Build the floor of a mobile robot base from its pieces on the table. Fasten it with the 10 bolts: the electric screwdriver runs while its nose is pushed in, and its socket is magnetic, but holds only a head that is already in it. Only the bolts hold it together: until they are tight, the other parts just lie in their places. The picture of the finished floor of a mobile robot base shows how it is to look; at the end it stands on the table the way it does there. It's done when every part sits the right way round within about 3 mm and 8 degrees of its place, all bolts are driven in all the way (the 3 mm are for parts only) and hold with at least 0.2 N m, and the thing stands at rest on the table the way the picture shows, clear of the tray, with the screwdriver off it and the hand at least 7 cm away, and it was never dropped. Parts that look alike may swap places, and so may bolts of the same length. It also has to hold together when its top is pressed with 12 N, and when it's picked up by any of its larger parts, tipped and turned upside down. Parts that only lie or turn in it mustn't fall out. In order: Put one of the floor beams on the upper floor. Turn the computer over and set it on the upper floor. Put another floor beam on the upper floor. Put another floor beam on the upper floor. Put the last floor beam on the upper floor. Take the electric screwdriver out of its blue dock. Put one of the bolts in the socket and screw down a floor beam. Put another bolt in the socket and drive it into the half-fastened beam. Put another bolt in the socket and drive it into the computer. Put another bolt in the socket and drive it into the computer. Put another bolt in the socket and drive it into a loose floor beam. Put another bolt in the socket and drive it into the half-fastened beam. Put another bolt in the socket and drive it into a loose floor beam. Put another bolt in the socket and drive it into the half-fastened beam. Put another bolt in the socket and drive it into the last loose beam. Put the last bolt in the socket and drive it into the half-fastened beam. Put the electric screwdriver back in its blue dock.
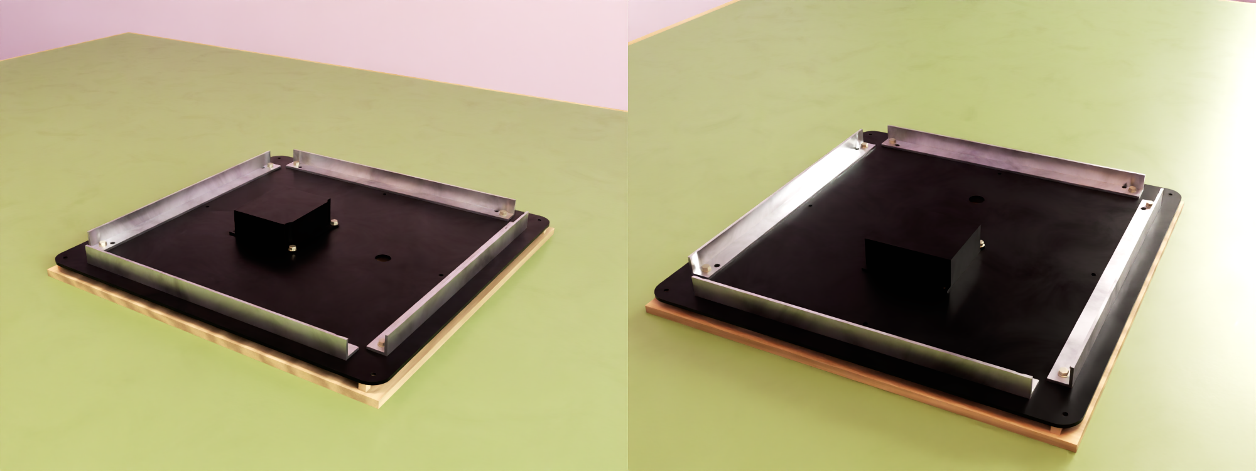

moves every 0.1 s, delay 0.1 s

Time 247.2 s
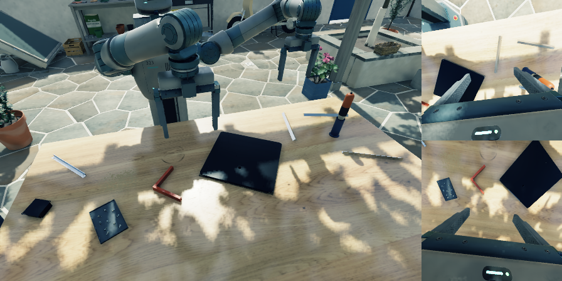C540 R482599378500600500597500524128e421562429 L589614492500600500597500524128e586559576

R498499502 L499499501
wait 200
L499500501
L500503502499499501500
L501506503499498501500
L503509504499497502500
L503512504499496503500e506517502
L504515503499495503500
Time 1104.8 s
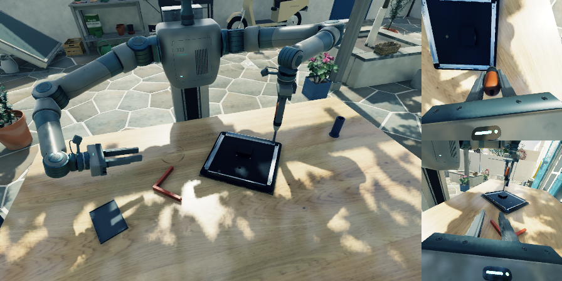C540 R426651412584528546548500412040e335609455 L569645458500600501516499599036e628575519

hold
hold
hold
hold
hold
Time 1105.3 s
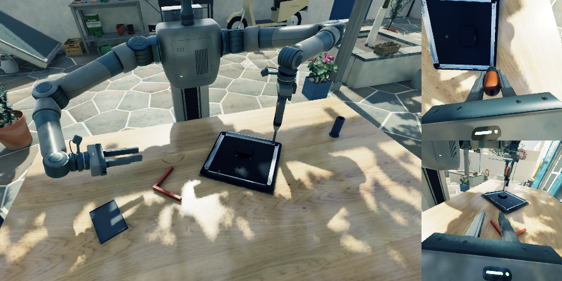C540 R426651412584528546548500412040e335609455 L569645458500600501516499599036e628575519

hold
hold
hold
hold
hold
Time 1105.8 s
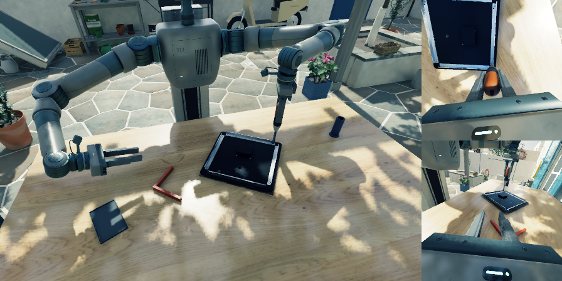C540 R426651412584528546548500412040e335609455 L569645458500600500515500599036e628575519

hold
hold
hold
hold
hold
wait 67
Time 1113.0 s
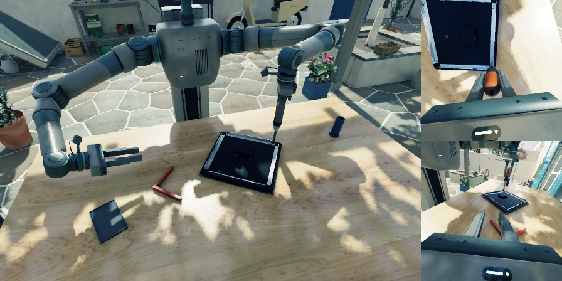C540 R426651412584528546548500412040e335609455 L569645458500600500516500599036e628575519

hold
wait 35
L500501502
L500499502
L500495502
L501489502
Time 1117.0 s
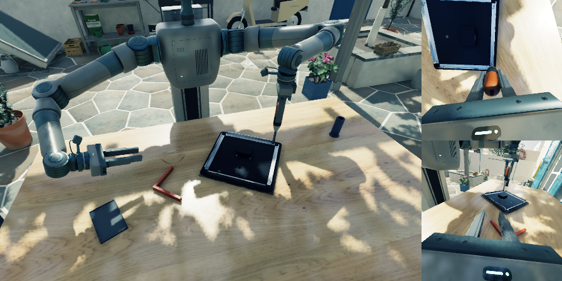C540 R426651412584528546548500412040e335609455 L569645458500600500516500599036e628575519

L502481503
L506469503500498500500
L512462505500496500500
L523460507500492500500e504487519
L535461509500488500500
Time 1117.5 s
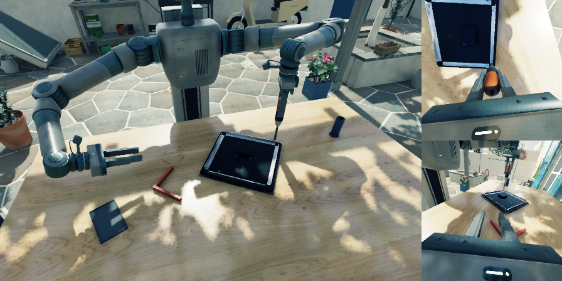C540 R426651412584528546548500412040e335609455 L571635459500600500513500599036e629571523

L546465511500485500500
L556469512500482500500
L561472513500481499500
L563473514500480499500e508503536
L563475515500479499500
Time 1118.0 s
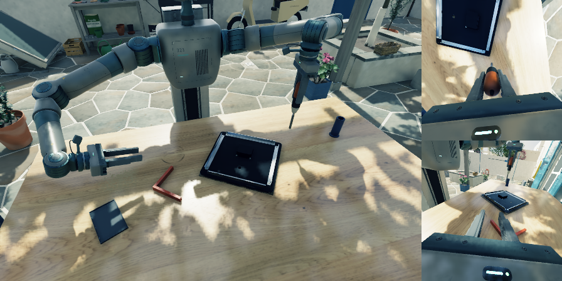C540 R426651412584528546548500412040e335609455 L592623463499600500490500600036e633571538

L564478515500479499500
L565481515500479499500
L566485515500479499500
L566487515500479499500e503505521
L565489515500479499500
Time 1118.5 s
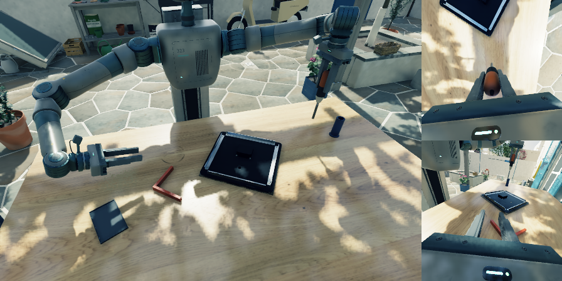C540 R426651412584528546548500412040e335610455 L618615469499600500461499592036e635574549

L563491515500480499500
L561494516500480499500
L556498515500482499500
L548504513500484499500
L536509510500488499500
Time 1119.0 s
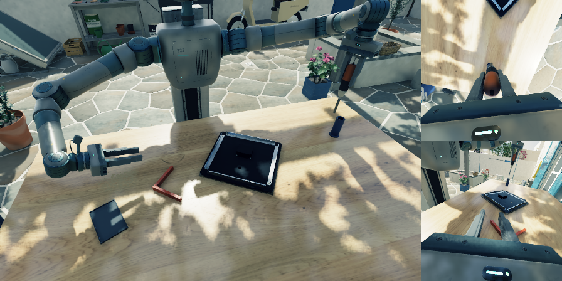C540 R426651412584528546548500412040e335610455 L643613475499600500438499578036e635577555

L524514506500492499500
L513514503
L506512501500498499500
L501507501
hold
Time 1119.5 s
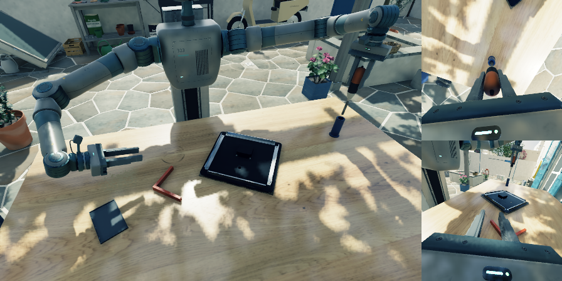C540 R426651412584529546548500412040e335610455 L651619477500600500430500572036e636579556

hold
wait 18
L499498501
L499500501
L499503501
L499507501
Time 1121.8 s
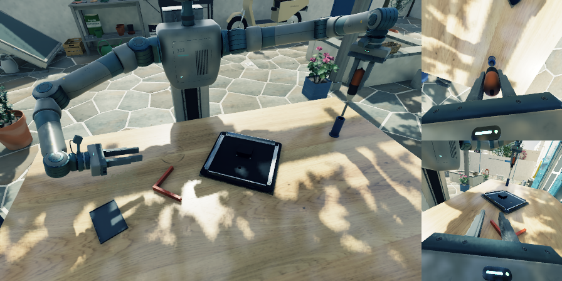C540 R426651412584528546548500412040e335610455 L651620477500600500430500572036e636579557

L499511501e500500502
L499517501
L499523501
L499530501
L499536501
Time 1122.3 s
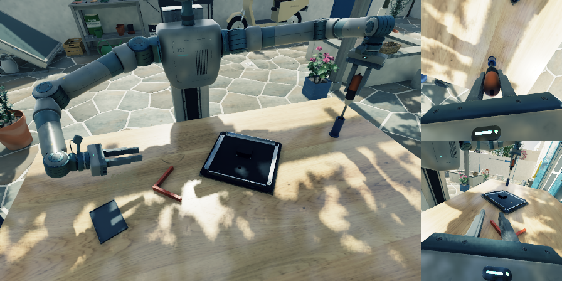C540 R426651412584528546548500412040e335609455 L651628477500600500430500572036e636581559

L499540501
L499539501
L499533501
L499526501
L499518501
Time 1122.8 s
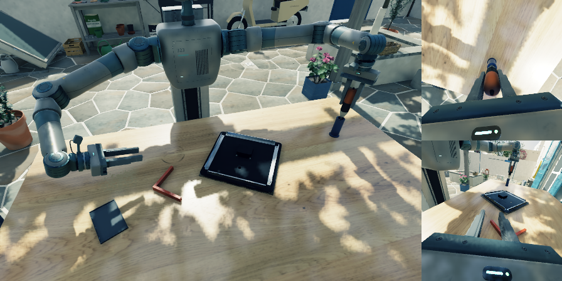C540 R426651412584529546548500412040e335609455 L651644477500600501430500572036e636585561

L499512501
L499506502
L499503501
hold
hold
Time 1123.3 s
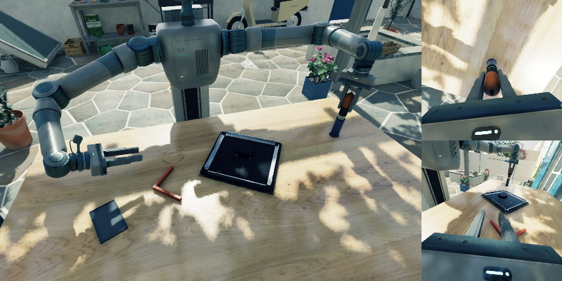C540 R426651412584528546548500412040e335609455 L651647477500600500430500572036e636586561

hold
hold
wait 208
L500502501499500500531
hold
hold
